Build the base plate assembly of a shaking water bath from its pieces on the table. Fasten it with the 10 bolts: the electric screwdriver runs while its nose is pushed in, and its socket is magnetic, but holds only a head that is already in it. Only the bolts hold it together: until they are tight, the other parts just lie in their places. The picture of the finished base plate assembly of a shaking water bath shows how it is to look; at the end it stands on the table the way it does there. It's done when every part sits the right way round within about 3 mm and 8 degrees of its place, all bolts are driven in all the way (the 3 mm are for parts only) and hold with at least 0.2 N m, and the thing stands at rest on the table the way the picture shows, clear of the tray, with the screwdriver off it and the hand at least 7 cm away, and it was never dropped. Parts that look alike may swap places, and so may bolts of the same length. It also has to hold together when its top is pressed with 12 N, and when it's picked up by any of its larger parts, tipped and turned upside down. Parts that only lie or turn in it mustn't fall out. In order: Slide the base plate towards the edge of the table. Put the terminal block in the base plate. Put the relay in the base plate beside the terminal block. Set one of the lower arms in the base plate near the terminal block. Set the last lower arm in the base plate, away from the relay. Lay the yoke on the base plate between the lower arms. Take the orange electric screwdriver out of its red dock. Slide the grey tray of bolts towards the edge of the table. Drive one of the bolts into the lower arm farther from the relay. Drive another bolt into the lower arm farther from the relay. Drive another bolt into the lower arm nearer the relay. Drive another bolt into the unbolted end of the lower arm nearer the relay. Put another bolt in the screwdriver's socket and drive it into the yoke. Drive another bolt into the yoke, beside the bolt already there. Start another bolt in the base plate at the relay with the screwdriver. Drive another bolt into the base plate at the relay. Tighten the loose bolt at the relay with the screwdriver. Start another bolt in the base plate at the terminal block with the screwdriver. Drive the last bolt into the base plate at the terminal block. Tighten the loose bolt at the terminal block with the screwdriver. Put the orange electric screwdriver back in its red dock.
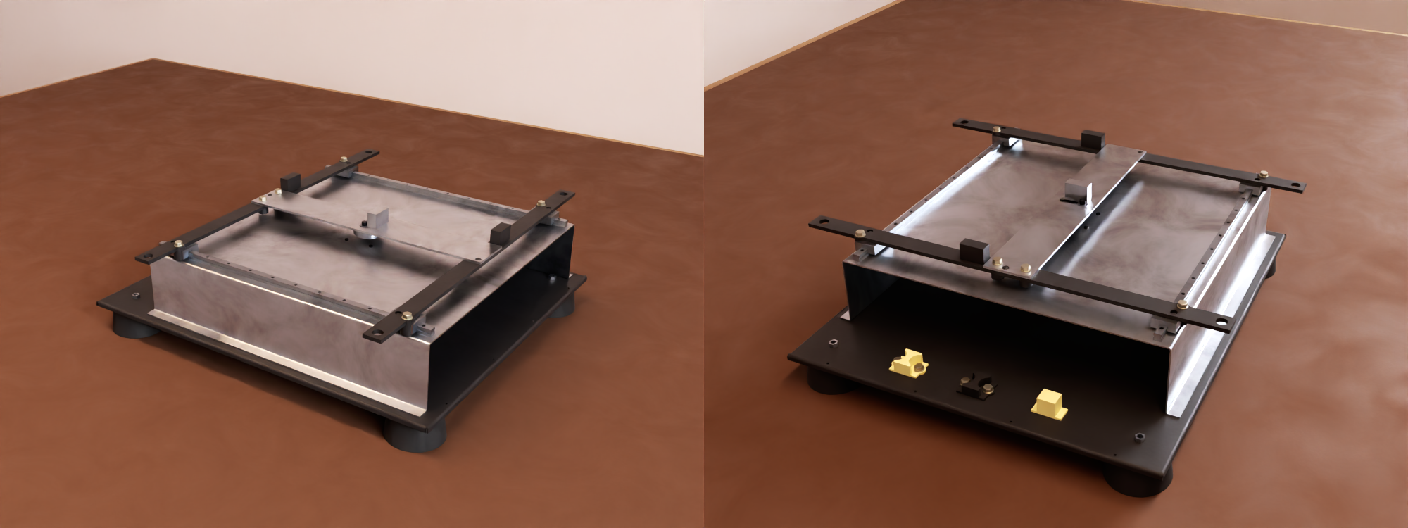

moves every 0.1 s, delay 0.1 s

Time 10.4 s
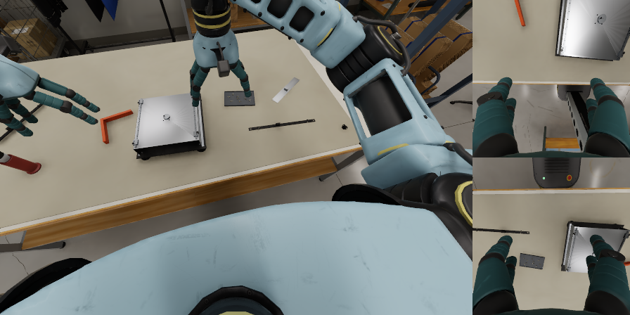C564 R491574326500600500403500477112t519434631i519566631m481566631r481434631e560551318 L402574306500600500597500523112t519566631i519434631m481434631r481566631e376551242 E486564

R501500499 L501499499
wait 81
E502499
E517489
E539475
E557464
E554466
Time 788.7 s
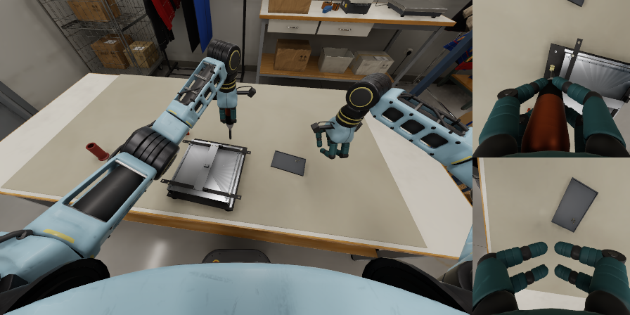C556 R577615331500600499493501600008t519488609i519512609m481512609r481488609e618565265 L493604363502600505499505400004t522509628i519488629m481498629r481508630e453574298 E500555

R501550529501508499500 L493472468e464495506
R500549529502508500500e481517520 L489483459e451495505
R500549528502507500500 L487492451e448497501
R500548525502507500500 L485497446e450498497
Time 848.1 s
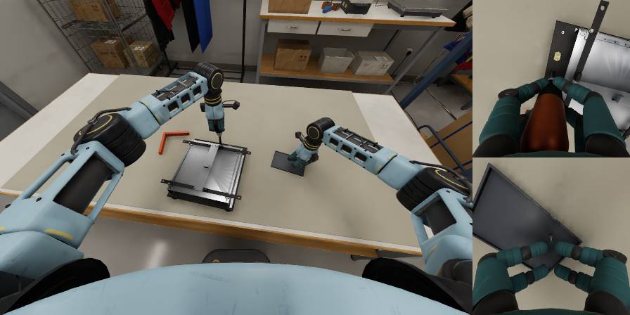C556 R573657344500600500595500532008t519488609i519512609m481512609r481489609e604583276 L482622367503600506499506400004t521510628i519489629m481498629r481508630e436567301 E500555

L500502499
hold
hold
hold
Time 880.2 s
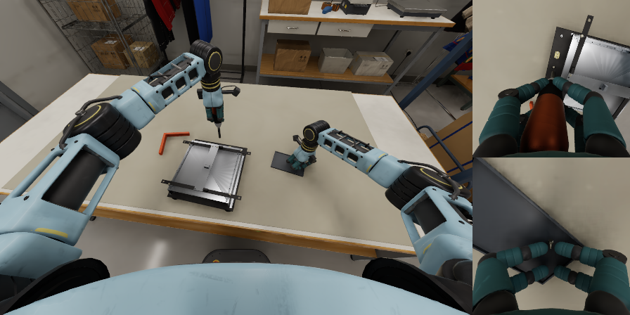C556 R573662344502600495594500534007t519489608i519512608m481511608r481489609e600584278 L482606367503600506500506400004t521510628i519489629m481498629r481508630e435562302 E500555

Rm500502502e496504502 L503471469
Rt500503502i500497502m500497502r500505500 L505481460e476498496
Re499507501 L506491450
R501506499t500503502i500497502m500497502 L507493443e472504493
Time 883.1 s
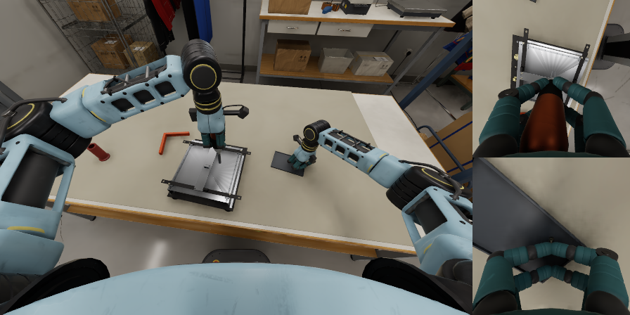C556 R573662344502600495594500534000t518495608i519505608m481506609r481495609e600585278 L485594325502600506499506400004t521510628i519489629m481498629r481508630e414557297 E500555

Ri500492494m500490493r500510493
Rm500490492r500510492
Rt500506495i500491493
Rm500489491r500511491
Ri500490492r500512491
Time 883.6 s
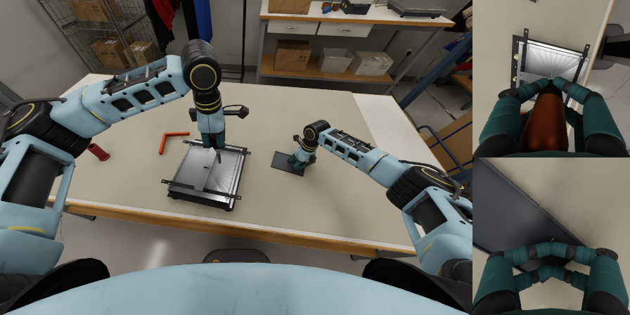C556 R573662344502600495594500534000t519495608i519505608m481505609r481495609e600585278 L485594325502600506499506400004t521510628i519489629m481498629r481508630e414557297 E500555

Rt500507495m500488490r500512490
R499497499t500507494i500489491m500487489r500513489
R500493499
R500489499t500507495i500490492m500488491r500512491
R500486499t500506495m500489491r500511491
R499485499i500491493
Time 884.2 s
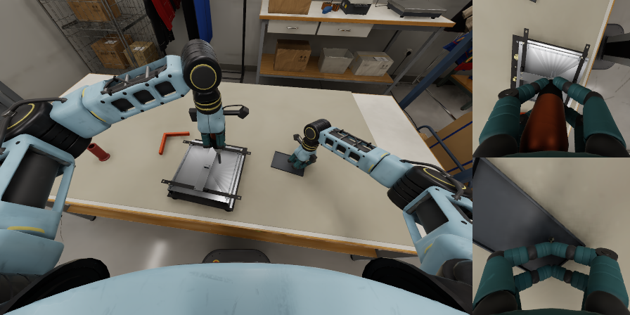C556 R573660344502600495594500534000t519496608i519505608m481505609r481495609e601584278 L485594325502600506499506400004t521510628i519489629m481498629r481508630e414557297 E500555

R499485499
R499488499m500490492r500510492
R498492499
Rt500505496
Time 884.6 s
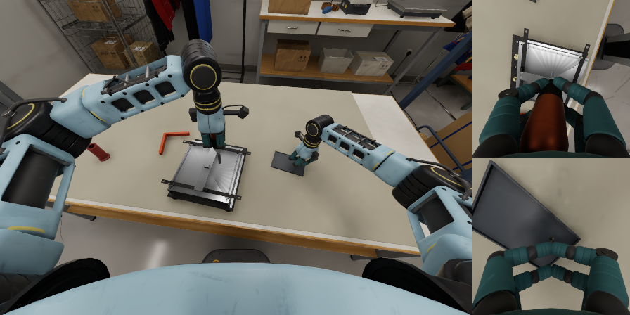C556 R573656344502600495594500534000t519496608i519505608m481505609r481495609e602582278 L485594325502600506499506400004t521510628i519489629m481498629r481508630e414557297 E500555

hold
Ri500492494
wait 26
R500498499
R500494499
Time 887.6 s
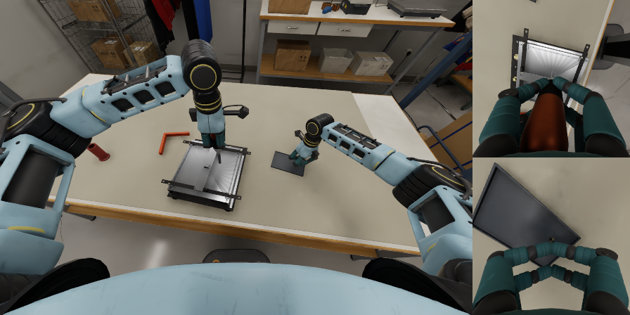C556 R573655344502600495594500534000t519496608i519505608m481505609r481495609e602582278 L485594325502600506499506400004t521510628i519489629m481498629r481508630e414557297 E500555

R500490498500499500500
R497485493500494500500
R493482487500488500500
R486481477501478500500
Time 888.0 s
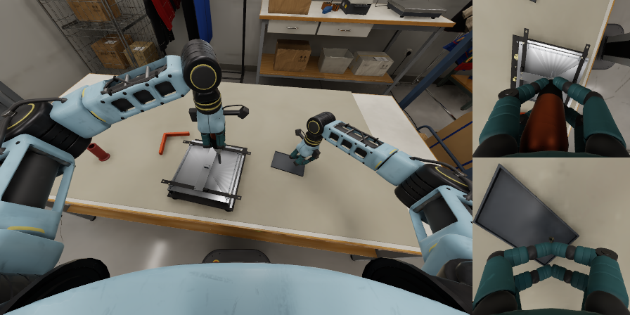C556 R573652343502600495593500536000t519496608i519505608m481505609r481495609e603581277 L485595325502600506499506400004t521510628i519489629m481498629r481508630e414557297 E500555

R480483468501469500500
R476489458501460501500
R473495452501455501500
R472498449500452502500e514494485
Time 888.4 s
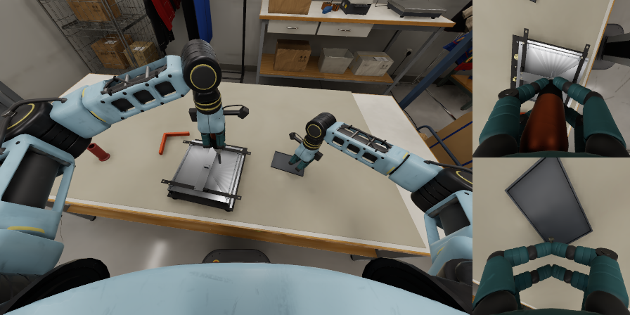C556 R567647334503600498577499564000t519496608i519505608m481505609r481495609e609579273 L485595325502600506499506400004t521510628i519489629m481498629r481508630e414557297 E500555

R472497450500451503500
R473496454500454504500
R475496460500460506500
R480496470500471509500
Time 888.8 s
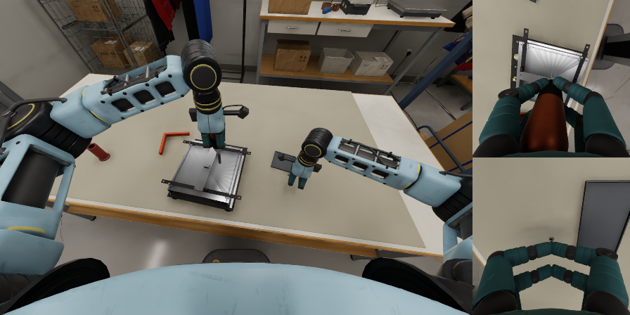C556 R557646317501600501530499595000t519496608i519505608m481505609r481495609e614577267 L485595325502600506499506400004t521510628i519489629m481498629r481508630e414557297 E500555

R484496480500481512500 L500498498
R487497489500490515500 L501499497500500499500
R489497494500496516500 L504499496500500498500
R490498497500499517500 L508500494500500496500
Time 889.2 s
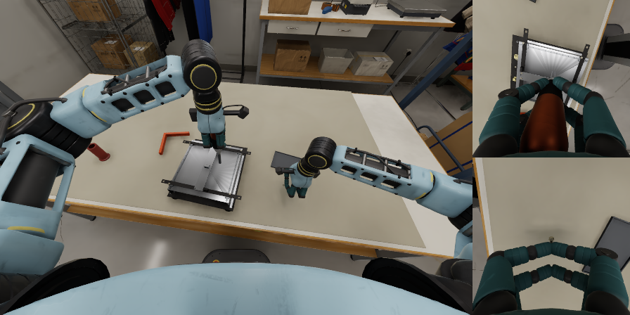C556 R551644309489599501502499600000t519496608i519505608m481505609r481495609e617576263 L486594325502600506499506400004t521510628i519489629m481498629r481508630e414557297 E500555

R491498499500500517500 L513501492500500494500
R492499499500500517500 L518501489500500491500
R491499499500500518500 L522501486500500490500
R491499499500500518500 L524501485500500489500
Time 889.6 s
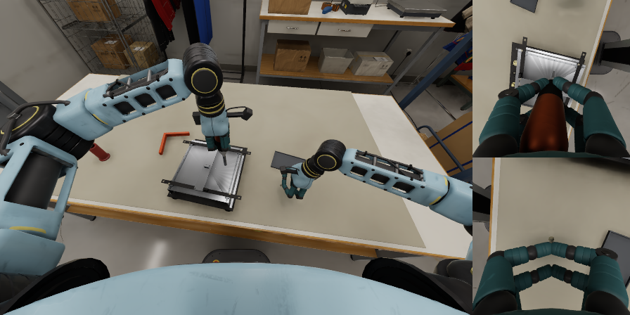C556 R547644309467594501501500600000t519496608i519505608m481505609r481495609e620574257 L491595322510599505499505400004t521510628i519489629m481498629r481508630e414560297 E500555

R490499499500500518500 L524502484500500488500
R491499499500500518500 L524502484500500488500
R491499499500500517500 L524502484500500488500
R491499499500500517500 L525502485500500488500
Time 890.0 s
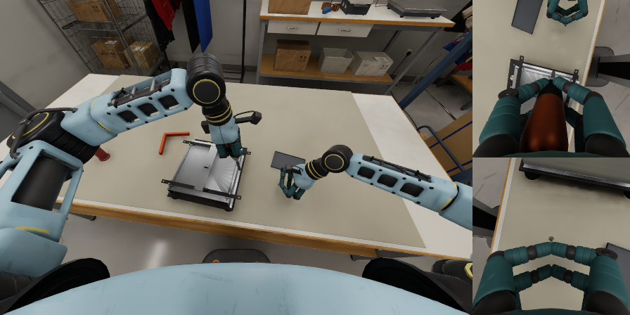C556 R543644309449586500501500600000t519496608i519505608m481505609r481495609e621574254 L499596317522597505500506400004t521510628i519490629m481498629r481508630e415562297 E500555

R491499499500501517500 L526503485500500488500
R491499499500501517500 L525503486500500488500
R491500498500501517500 L523503487500500489500
R491501498500500517500 L520505489500500491500
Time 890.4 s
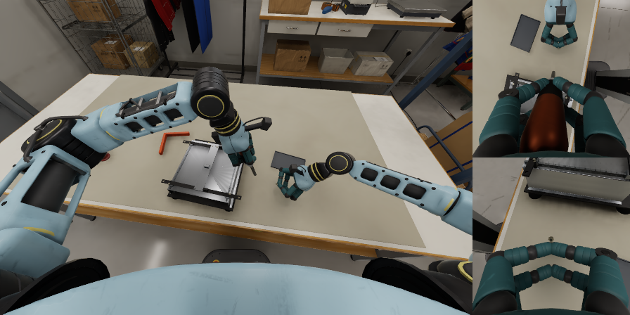C556 R540643309433574501501500600000t519496608i519505608m481505609r481495609e621575252 L508598313535594505501506400004t521510628i519490629m481498629r481508630e416567297 E500555

R491501499501500517500 L518508491500500493500
R490501500501500518500 L514511494500500495500
R490500500501500517500e495513500 L510512497
R491500499500500515500 L506512498
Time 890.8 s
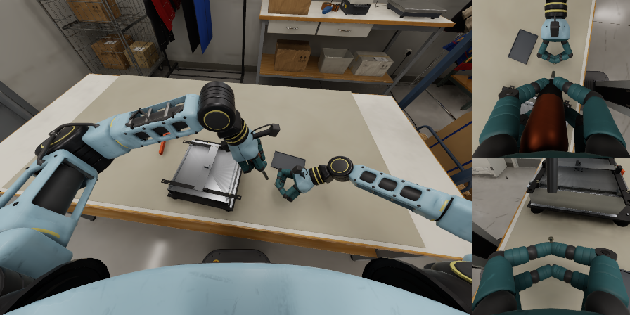C556 R537643309419559501501500600000t519496608i519505608m481505609r481495609e620578251 L515601310543590505501505400004t521510628i519490629m481498629r481508630e418571297 E500555

R492499499500500512500i500493495m500491493r500509493 L504510499
R494498498500500509500 L503507498e501501500
R495497498500500506500t500504497i500494495
R496497498t500502499i500497498m500494496r500506496 L500501498
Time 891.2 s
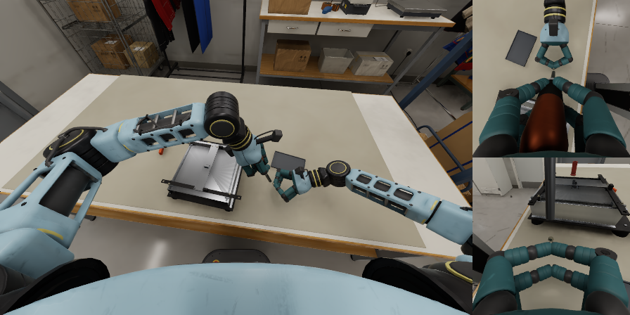C556 R534643309410544501501500600000t519496608i519504608m481505609r481495609e618582251 L518605309544590505501505400004t521510628i519490629m481498629r481508630e420572297 E500555

R497498499t500501499i500499499m500496497r500504497
R498498499 L499499499
R498499499
Ri500498499
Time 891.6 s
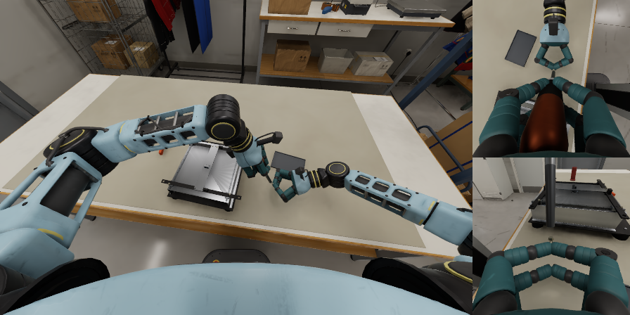C556 R533642309409542501501500600000t519496608i519505608m481506609r481494609e618583251 L518606309544590505501505400004t521510628i519490629m481498629r481508630e420573297 E500555

Rt500502499i500497498m500494496r500506496
R499499499t500503498
Ri500496497m500493495r500507495
Ri500495497m500492495r500508495
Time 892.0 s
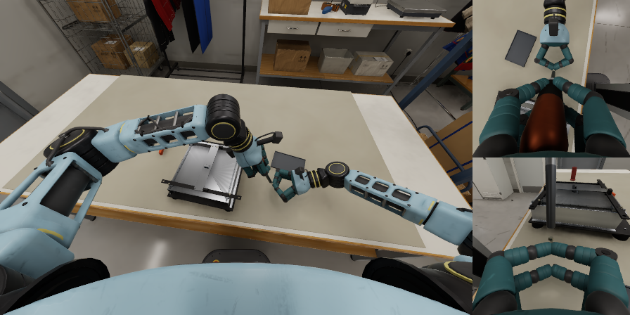C556 R533642309410543501501500600000t519496608i519505608m481506609r481495609e618583251 L518606309544590505501505400004t521510628i519490629m481498629r481508630e420573297 E500555

Rt500504497i500494496m500492494r500508494
Rm500491494r500509494
Ri500494495m500491493r500509493
Rt500503498i500496497m500493495r500507495
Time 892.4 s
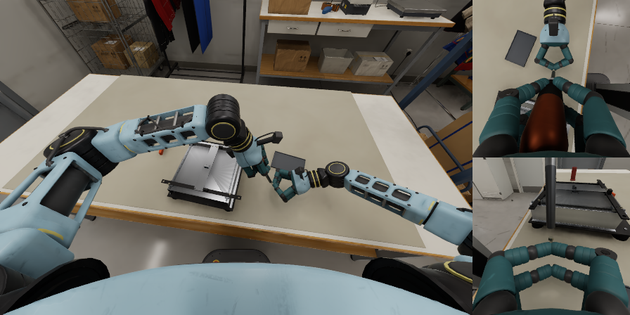C556 R533642309410543501501500600000t519496608i519505608m481506609r481495609e618583251 L518606309544590505501505400004t521510628i519490629m481498629r481508630e420573297 E500555

Rm500494496r500506496
hold
Rt500502498
hold
hold
Rt500501499i500498498m500495496r500505496
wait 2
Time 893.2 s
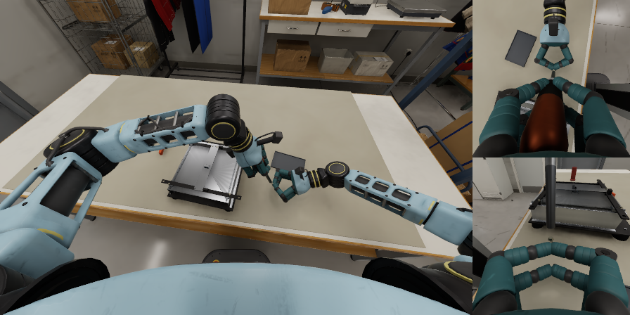C556 R533642309410543501501500600000t519496608i519505608m481506610r481495610e618583251 L518606309544590505501505400004t521510628i519490629m481498629r481508630e420573297 E500555

hold
hold
hold
Rt500502499i500497498m500494496r500506496
Ri500496497m500493495r500506495
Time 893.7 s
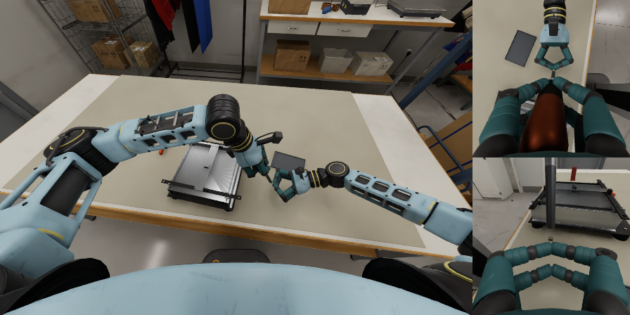C556 R533642309410543501501500600000t519496607i519505608m481506610r481495610e618583251 L518606309544590505501505400004t521510628i519490629m481498629r481508630e420573297 E500555

Rt500503499r500507495
Rt500503498i500495496m500492494r500508494
Ri500494496
Rt500504497m500491493r500509493
Ri500493495m500490493
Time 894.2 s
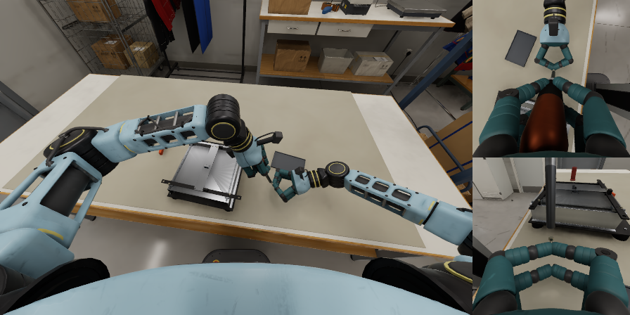C556 R533642309410543501501500600000t519496608i519505608m481506609r481495609e618583251 L518606309544590505501505400004t521510628i519490629m481498629r481508630e420573297 E500555

Ri500493494m500490492r500510492
Ri500492494m500489492r500511492
Rt500505496i500492493
hold
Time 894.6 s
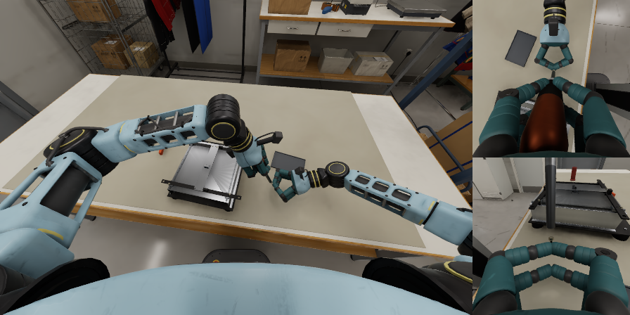C556 R533642309410543501501500600000t519496608i519505608m481505609r481495609e618583251 L518606309544590505501505400004t521510628i519490629m481498629r481508630e420573297 E500555

hold
hold
hold
hold
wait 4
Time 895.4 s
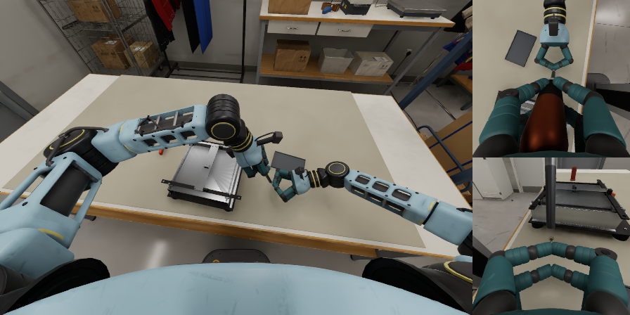C556 R533642309410543501501500600000t519496608i519505608m481505609r481495609e618583251 L518606309544590505501505400004t521510628i519490629m481498629r481508630e420573297 E500555

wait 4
Ri500492494m500490492r500510492
R498498499t500504497i500493495m500491493r500509493
R497497499499501501500
R497496498i500494496m500492494r500508494
R497495498t500503498
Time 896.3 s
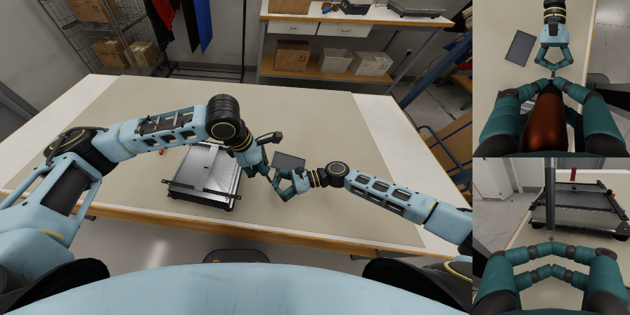C556 R532641309409542501502501600000t519496608i519505608m481505609r481495609e618583251 L518606309544590505501505400004t521510628i519490629m481498629r481508630e420573297 E500555

R497494499
R497494500
R497495499
R497496499i500495496
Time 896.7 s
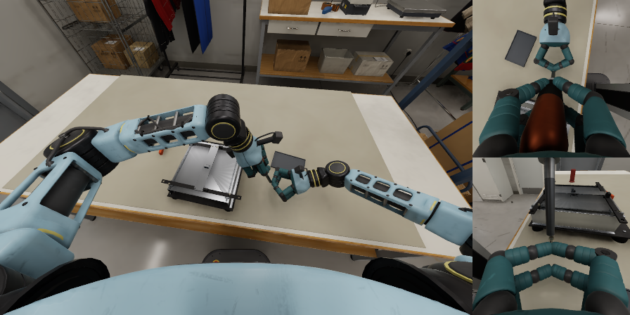C556 R532640309409542501502501600000t519496608i519505608m481506609r481495609e618582251 L518606309544590505501505400004t521510628i519490629m481498629r481508630e420573297 E500555

R498496499
R498496499m500492495r500507495
R498496499
R497497499
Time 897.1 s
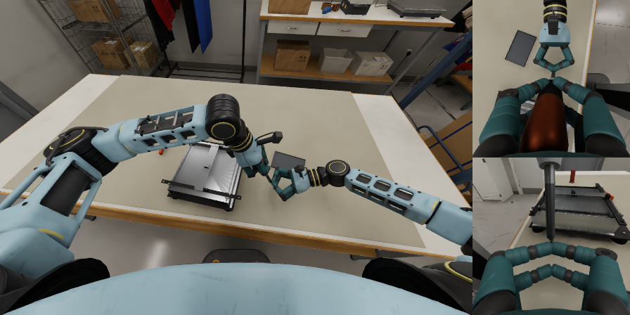C556 R531639309409542501502501600000t519496608i519505609m481506610r481495610e619582251 L518605309544590505501505400004t521510628i519490629m481498629r481508630e420572297 E500555

R498497499
R498497498
R499497499
R499498500 Li500526484
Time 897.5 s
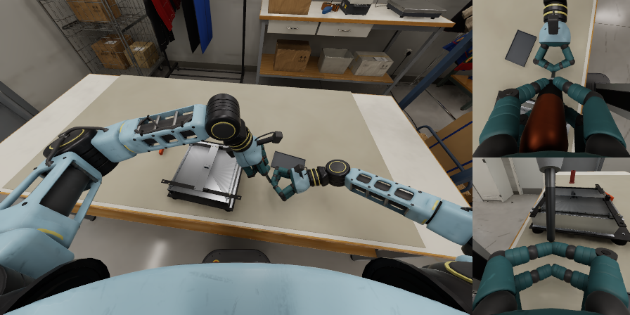C556 R531638309409542501502501600000t519496608i519505609m481506610r481495610e619582250 L518605309544590505501505400004t521510628i519490629m481498629r481508630e420572297 E500555

hold
R498499499
R498499499
R498498499
hold
R498498499
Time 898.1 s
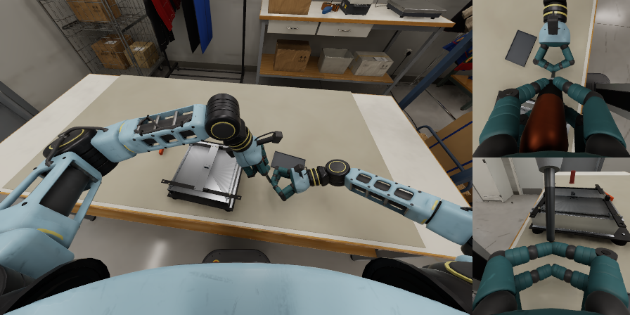C556 R531638309409542501502501600000t519496608i519505609m481506610r481495610e619582251 L518605309544590505501505400004t521510628i519490629m481498629r481508630e420572297 E500555

hold
hold
R498498499
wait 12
R497498499
R496497499
R496496499
R496496499
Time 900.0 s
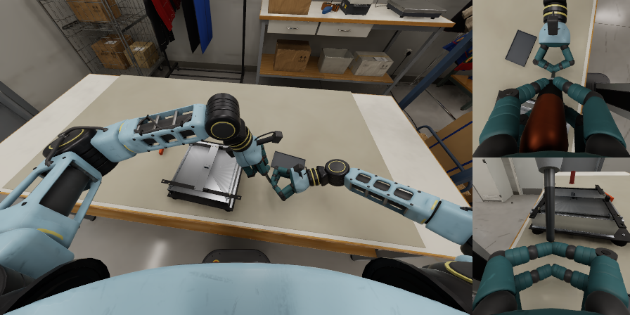C556 R530638309409542501502501600000t519496608i519505609m481506610r481495610e619582251 L518605309544590505501505400004t521510628i519490629m481498629r481508630e420572297 E500555

hold
R497497498
R498499498m500493495
R499500499i500496497r500506495
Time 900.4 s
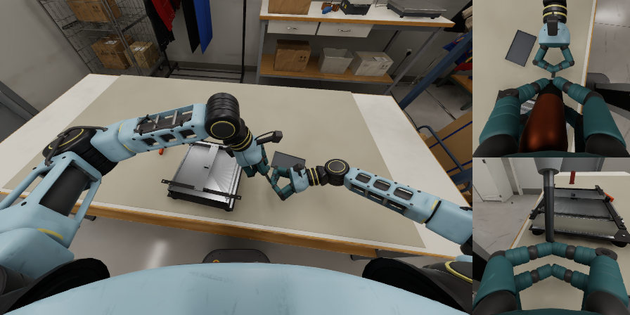C556 R530638309409542501502501600000t519497608i519505608m481506610r481495610e619582251 L518605309544590505501505400004t521510628i519490629m481498629r481508630e420572297 E500555

R499501499t500502499r500507495
Ri500495497
hold
hold
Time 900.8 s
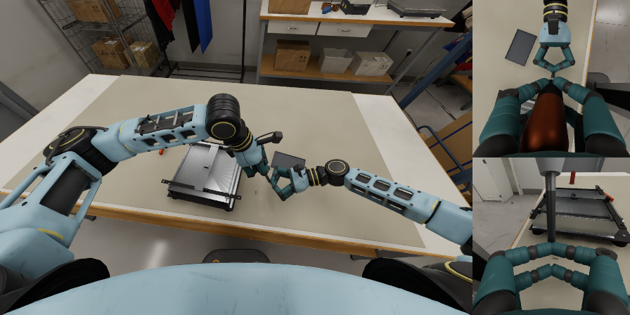C556 R530638309409541501502501600000t519496608i519505608m481506610r481495610e619582251 L518605310543590505501505400004t521510628i519490629m481498629r481508630e420572297 E500555

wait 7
R499500499t500500499i500499498m500496496r500504496
R501500499t500494501i500505500m500503498r500497498
R501501499t500489501i500510501m500508499r500491499
R501501498m500509500r500491500
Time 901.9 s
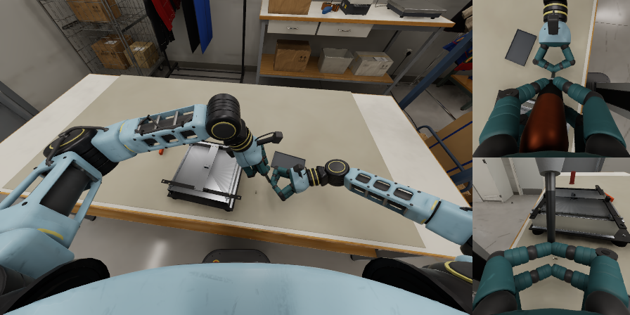C556 R530638309409541501502501600000t519495608i519506607m481506609r481494609e619582251 L518605309543590505501505400004t521510628i519490629m481498629r481508630e420572297 E500555

R501501498
R501501499i500503501
R501503499
R501505499
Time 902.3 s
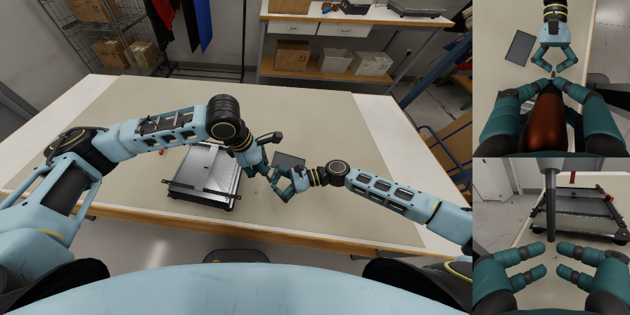C556 R531638309409542501502501600013t519485609i519514609m481515609r481485609e619582250 L518606309544590505501505400004t521510628i519490629m481498629r481508630e420573297 E500555

R502507498
R503508499
R503509499
R503508499
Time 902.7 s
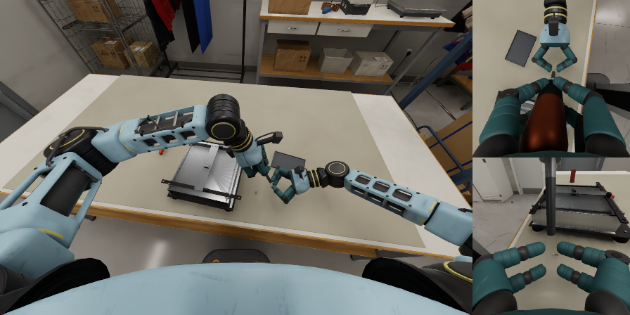C556 R532641309409542501502501600013t519485609i519515609m481515609r481485609e618583250 L518606309544590505501505400004t521510628i519490629m481498629r481508630e420573297 E500555

hold
R501502499
hold
R499500499
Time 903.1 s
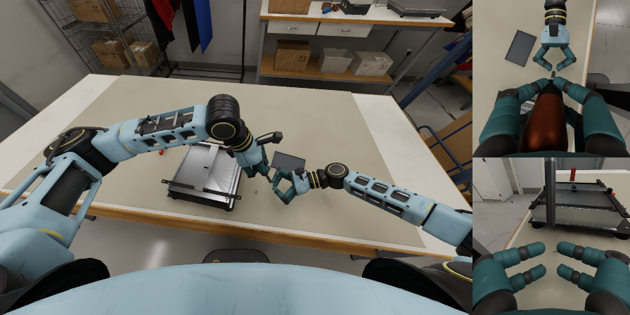C556 R533643309409542501502501600013t519485609i519515609m481515609r481485609e618584250 L518606309544590505501505400004t521510628i519490629m481498629r481508630e420573297 E500555

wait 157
R500499499500500499500t500501500i500499499m500498499r500502499 L498497499
R502499499500500496500t500504498i500494496m500494496r500506496 L497493498
R505498499501500492500t500507495i500489492m500488492r500512492 L494489498
R508496498501500486500t500510493i500485489m500485489r500515489 L489484499500500501500
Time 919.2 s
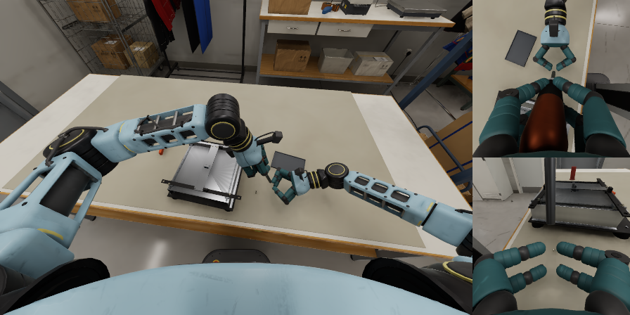C556 R533643309410543501502501600011t519486608i519513608m481514608r481487608e618583250 L518605309544590505501505400004t521510628i519490629m481498629r481508630e420572297 E500555

R511494498500499481500t500507495i500489493m500489493r500511493 L482482501500500502500
R515493498500499474500t500496504i500507506m500506505r500494505 L471481504500500504500
R517492499500499470500t500490505i500513507m500511506r500488506 L461484507501500506500
R518493500501498467500 L454488509501500509500
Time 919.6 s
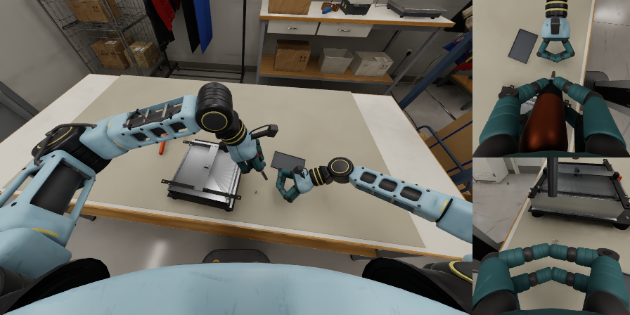C556 R537642308420561500501501600000t519492605i519505603m481506604r481494604e621577251 L512600310542590505501505400004t521510628i519490629m481498629r481508630e416570297 E500555

R517493501502495469500 L450492511500500510500
R513492503503489473500 L447494512500500511500
R507491503503480478500m500502500e490502526 L445495513500500511500
R499489503503468483500 L443496512500500511500e472488484
